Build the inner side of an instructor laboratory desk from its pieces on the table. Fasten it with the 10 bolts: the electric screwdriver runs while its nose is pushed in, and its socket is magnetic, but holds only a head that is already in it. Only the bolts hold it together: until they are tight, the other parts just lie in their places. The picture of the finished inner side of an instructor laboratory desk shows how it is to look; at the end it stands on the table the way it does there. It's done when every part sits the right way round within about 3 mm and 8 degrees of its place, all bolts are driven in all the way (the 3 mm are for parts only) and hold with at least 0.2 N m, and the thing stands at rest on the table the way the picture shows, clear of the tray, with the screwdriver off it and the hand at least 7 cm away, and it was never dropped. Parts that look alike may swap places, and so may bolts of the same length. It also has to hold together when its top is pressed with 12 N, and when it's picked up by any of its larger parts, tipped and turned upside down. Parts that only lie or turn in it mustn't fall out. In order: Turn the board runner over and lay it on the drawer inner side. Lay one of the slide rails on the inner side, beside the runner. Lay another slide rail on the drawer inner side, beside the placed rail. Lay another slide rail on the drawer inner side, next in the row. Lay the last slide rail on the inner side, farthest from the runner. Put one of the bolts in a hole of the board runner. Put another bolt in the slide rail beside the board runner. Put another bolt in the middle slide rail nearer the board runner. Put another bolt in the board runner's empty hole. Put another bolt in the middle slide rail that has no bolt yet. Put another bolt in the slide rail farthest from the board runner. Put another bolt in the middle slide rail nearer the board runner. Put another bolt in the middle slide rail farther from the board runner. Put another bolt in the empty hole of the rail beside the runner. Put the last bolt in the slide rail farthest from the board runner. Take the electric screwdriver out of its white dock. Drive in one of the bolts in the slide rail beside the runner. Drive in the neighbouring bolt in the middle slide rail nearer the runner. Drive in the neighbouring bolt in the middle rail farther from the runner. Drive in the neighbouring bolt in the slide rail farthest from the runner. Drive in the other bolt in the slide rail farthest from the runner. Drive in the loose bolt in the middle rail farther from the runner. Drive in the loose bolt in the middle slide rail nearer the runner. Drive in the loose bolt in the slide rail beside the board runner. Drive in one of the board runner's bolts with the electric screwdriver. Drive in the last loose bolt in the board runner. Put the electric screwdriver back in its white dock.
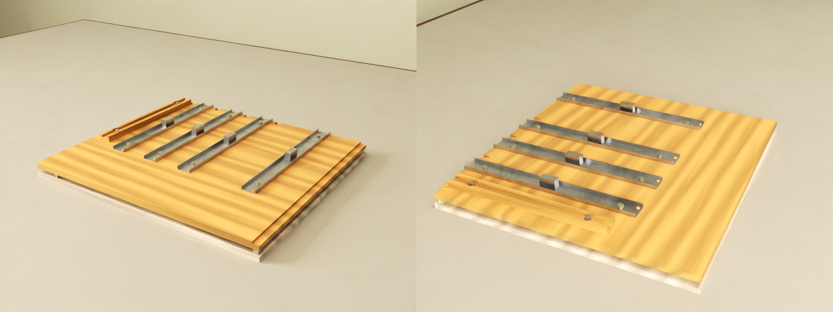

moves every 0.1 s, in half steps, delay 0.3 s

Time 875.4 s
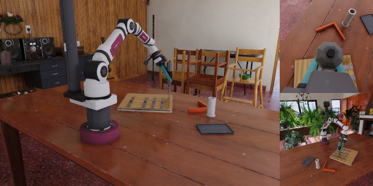C517 R546583579550585483468499405034

hold
hold
hold
hold
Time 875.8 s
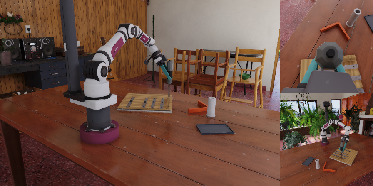C517 R547583584551584483469500405034

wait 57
R498502500
R496506502
R498508502
R500506502
R500506502
R498504502
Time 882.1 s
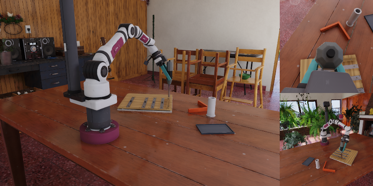C517 R546584584551584483469500405034

R498504500
R500504500
R498506500
R498508502
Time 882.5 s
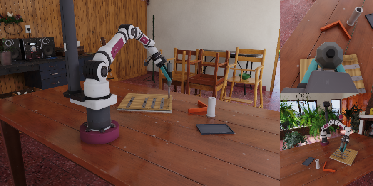C517 R546586584551584483469500405034

R498508502
R500508500
hold
R500506500
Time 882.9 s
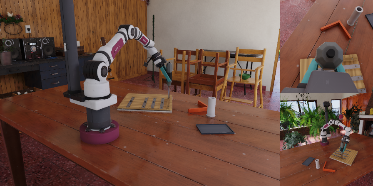C517 R546586584551584483469500405034

hold
R498506500
hold
R500506500
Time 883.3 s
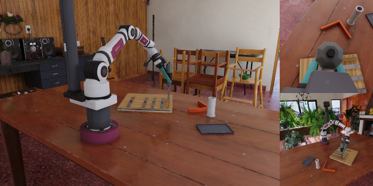C517 R546587584551584483469500405034

hold
hold
hold
hold
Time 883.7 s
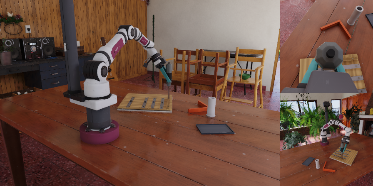C517 R546587584552584483469500405034

hold
R500506500
R502506500
hold
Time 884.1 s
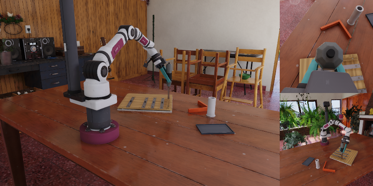C517 R546587584551584483469500405034

hold
R500506500
hold
hold
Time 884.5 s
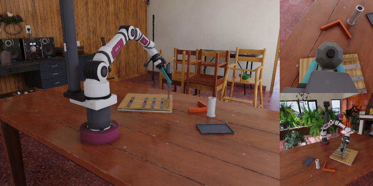C517 R546587584551584483469500405034

hold
hold
hold
R500506500
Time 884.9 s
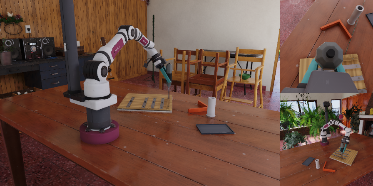C517 R546588584551584483469500405034

hold
hold
hold
hold
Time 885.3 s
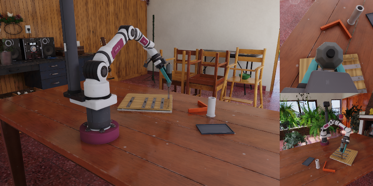C517 R546588584551584483469500405034

hold
R500506498
hold
hold
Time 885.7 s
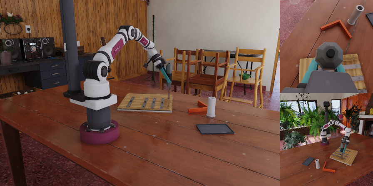C517 R546588584551584483469500405034

R500506500
hold
hold
R500506498
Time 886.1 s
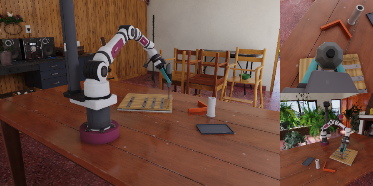C517 R546588584551584483469500405034

hold
hold
hold
hold
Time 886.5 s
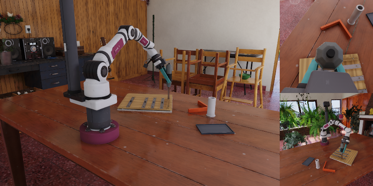C517 R546588584551584483469500405034

hold
hold
hold
R500504500
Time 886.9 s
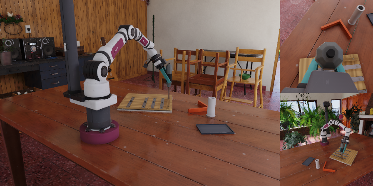C517 R546588584551584484469500405034

R500492500
R498480500
R498482498
hold
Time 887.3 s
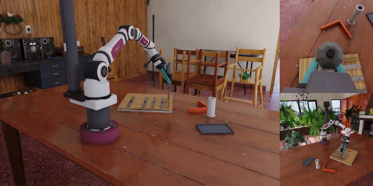C517 R546588584551584483469500405034

hold
hold
hold
hold
hold
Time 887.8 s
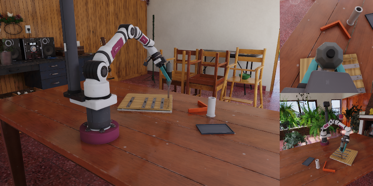C517 R546586584551584483469500405034

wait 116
R502494500
R504482498
R511468491
R528464468500502500500
R546466448500504500500
R558468436500506500500
R566470433500506498500
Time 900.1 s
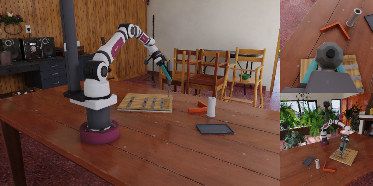C517 R547582583551584484469500405034

R570472429500506498500
R567472427498506500500
R566468429498506500500
R566468429500506498500
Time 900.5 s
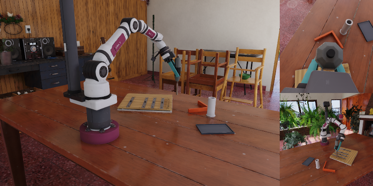C517 R559576571550585483466501406034

R566470429500504498500
R566472429500504498500
R567474427498504498500
R567476425498504498500
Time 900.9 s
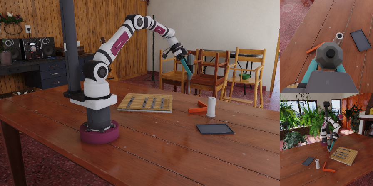C517 R573570555549585480462501408034

R562484432
R555490441
R541496459
R525498475
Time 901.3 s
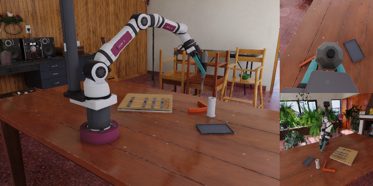C517 R587565540549585478459500409034

R511500489
hold
hold
hold
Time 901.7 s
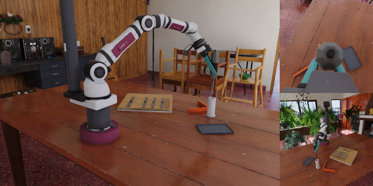C517 R596564530549584478459500409034

hold
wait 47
R498514500
R496536501
R496560499
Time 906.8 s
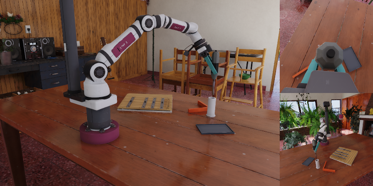C517 R596564530549584478459500409034

R498576498
R498580498
R500576498
R500556500
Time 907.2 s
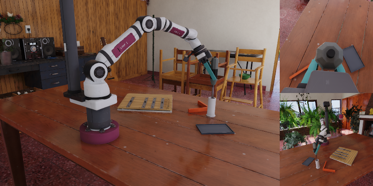C517 R596574529549584478459500409034

R500536500
R500526502
R502520502
R502510502
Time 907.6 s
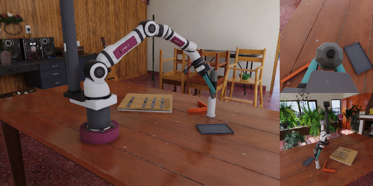C517 R596589529549584478459500409034

hold
hold
hold
hold
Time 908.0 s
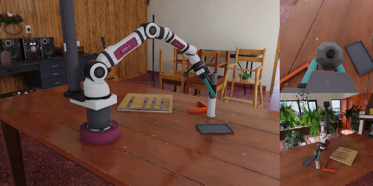C517 R596592530549585478459500409034

hold
R502502500500500500522
hold
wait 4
R492500503
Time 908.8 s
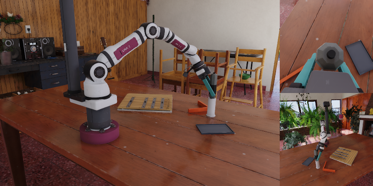C517 R596592530549585478459500409051

R477502511
R460500519
R445492525
R437484528
R437478526
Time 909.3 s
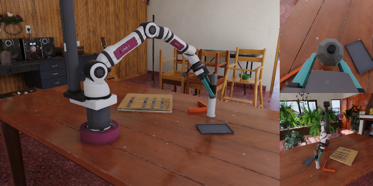C517 R594592531549584478459500409056

R446476523
R458480517
R471486510
hold
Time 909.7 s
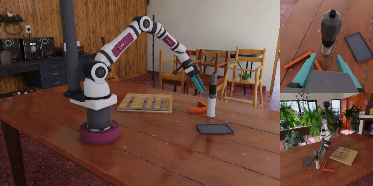C517 R582589536550584478459501409056

hold
hold
hold
hold
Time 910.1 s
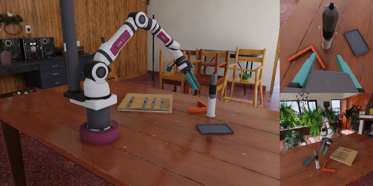C517 R576586539549584478459500409056

hold
hold
hold
hold
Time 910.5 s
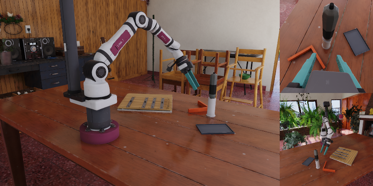C517 R576586539549585478459500409056

hold
hold
hold
hold
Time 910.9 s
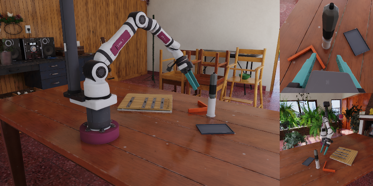C517 R576586539549585478459500409056

done
